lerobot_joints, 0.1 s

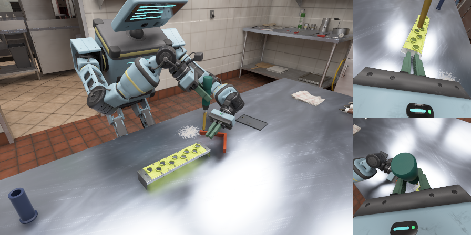R joints 104 12 -44 83 59 -81 4, 659 8 280, 47 55 -69, 76 -65 0, 29. L joints 83 22 -44 68 99 -62 118, 648 52 79, 15 -87 -46, -99 -17 0, 8. Torso joints 353. Base. Camera 1175 -518 601, -70 52 -49, 60 80 0
{"right_j1.pos": 103.6, "right_j2.pos": 11.7, "right_j3.pos": -43.8, "right_j4.pos": 83.3, "right_j5.pos": 58.8, "right_j6.pos": -81.3, "right_j7.pos": 4.2, "right_grip.pos": 27, "left_j1.pos": 82.8, "left_j2.pos": 22.2, "left_j3.pos": -44.3, "left_j4.pos": 68.5, "left_j5.pos": 98.7, "left_j6.pos": -62.4, "left_j7.pos": 118.5, "left_grip.pos": 8, "t1.pos": 352.9, "forward.pos": 0.0, "left.pos": 0.0, "turn_left.pos": 0.0}

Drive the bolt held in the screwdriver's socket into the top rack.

{"right_j1.pos": 103.8, "right_j2.pos": 11.7, "right_j3.pos": -43.8, "right_j4.pos": 83.5, "right_j5.pos": 58.8, "right_j6.pos": -81.4, "right_j7.pos": 4.3, "right_grip.pos": 0, "left_j1.pos": 83.4, "left_j2.pos": 19.9, "left_j3.pos": -46.3, "left_j4.pos": 66.0, "left_j5.pos": 98.8, "left_j6.pos": -60.3, "left_j7.pos": 117.5, "left_grip.pos": 8, "t1.pos": 352.1, "forward.pos": 0.0, "left.pos": 0.0, "turn_left.pos": 0.0}
